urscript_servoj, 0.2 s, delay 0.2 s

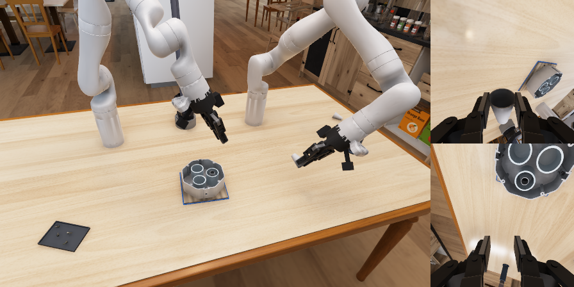R joints 55 18 21 109 -36 34 -90, 418 35 983, 19 41 -89, -96 -10 -26, 32. L joints -15 47 -1 81 -28 80 12, 519 298 901, -26 -55 -79, 31 -83 47, 33. Camera 1028 -170 1438, -76 24 -61, 28 96 2
servoj([0.9591, 0.3207, 0.3744, 1.9105, -0.6292, 0.5982, -1.5702]) # right
rq_move(160) # right
servoj([-0.2615, 0.8135, -0.0154, 1.4058, -0.4863, 1.3961, 0.2100]) # left
rq_move(156) # left

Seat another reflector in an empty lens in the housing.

servoj([0.8916, 0.2740, 0.3077, 1.9672, -0.8105, 0.5148, -1.4834]) # right
servoj([-0.1902, 0.8246, -0.0025, 1.4779, -0.6605, 1.4621, -0.1652]) # left
rq_move(184) # left
